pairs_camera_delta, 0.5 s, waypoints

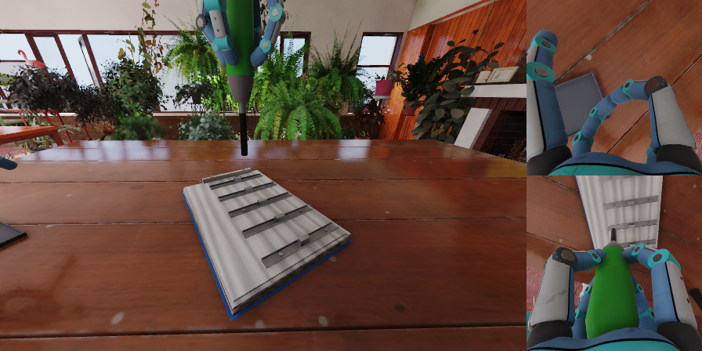R -27 -144 212, 0 90 43, 93 16 -33, 26, tips 0 -20 122, 20 0 122, 0 19 122, -20 0 122. L -419 22 235, 49 67 55, 85 -51 -14, 0, tips 0 5 111, 75 0 122, 0 -6 111, -85 0 118. Base. Head -24 25. Camera 224, 0 -91 -42

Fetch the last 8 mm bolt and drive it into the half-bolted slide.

R: position x=-87 y=-37 z=-40 grip=-15 thumb thumb_x=+1 thumb_y=+30 thumb_z=-21 index index_x=-40 index_y=-1 index_z=-35 middle middle_x=+5 middle_y=-39 middle_z=-32 ring ring_x=+38 ring_y=-1 ring_z=-31 | L: position x=+78 y=-16 z=-5 rotation rx=-11.1 ry=-9.0 rz=-32.1 thumb thumb_x=+0 thumb_y=-5 thumb_z=-4 index index_x=+1 index_y=+0 index_z=+0 middle middle_x=+0 middle_y=+10 middle_z=-8 ring ring_x=+0 ring_y=+0 ring_z=+0 | base forward=+0 left=+0 turn_left=+0.0 | head pan=-0.1 tilt=+0.0
